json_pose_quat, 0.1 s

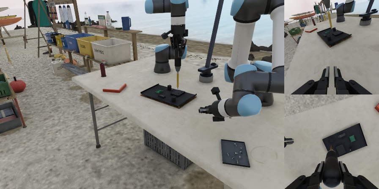R 412 97 311, 0 1 -100, -26 -97 -1, 36. L 515 367 88, -22 -84 -50, -92 35 -18, 11. Camera 1263 898 590, -54 -73 -41, -79 61 -6
{"right": {"position": [0.412, 0.097, 0.311], "rotation": [0.007, -0.991, 0.130, -0.001], "gripper": 0.036}, "left": {"position": [0.515, 0.367, 0.088], "rotation": [0.364, 0.454, -0.736, 0.346], "gripper": 0.011}}

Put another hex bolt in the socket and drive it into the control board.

{"right": {"position": [0.394, 0.050, 0.304], "rotation": [-0.001, -0.991, 0.131, -0.001], "gripper": 0.021}, "left": {"position": [0.536, 0.415, 0.087], "rotation": [0.281, 0.446, -0.799, 0.289], "gripper": 0.010}}
